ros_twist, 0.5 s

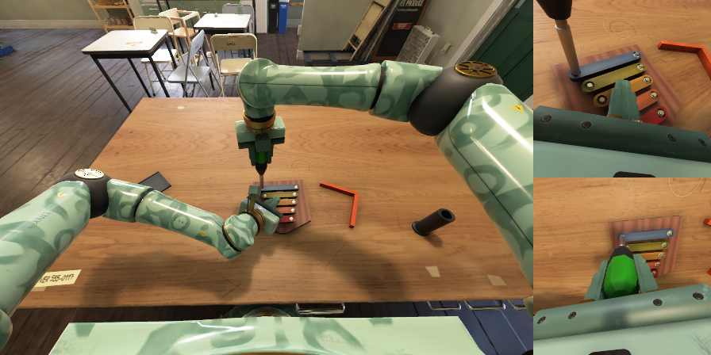R 507 10 173, 2 1 -100, 18 -98 0, 34. L 445 -34 47, 71 -50 -50, -57 -82 0, 0. Base. Camera 166 -1 542, 60 -1 -80, -1 -100 0

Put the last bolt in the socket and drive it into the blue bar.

right_twist: {linear: {x: 0.003, y: -0.001, z: 0.000}, angular: {x: 0.00, y: 0.00, z: 0.00}}
right_gripper: {position: 0.000}
left_twist: {linear: {x: 0.002, y: -0.002, z: -0.019}, angular: {x: 0.00, y: 0.00, z: 0.00}}
left_gripper: {position: 0.000}
cmd_vel: {linear: {x: 0.000, y: 0.000}, angular: {z: 0.000}}
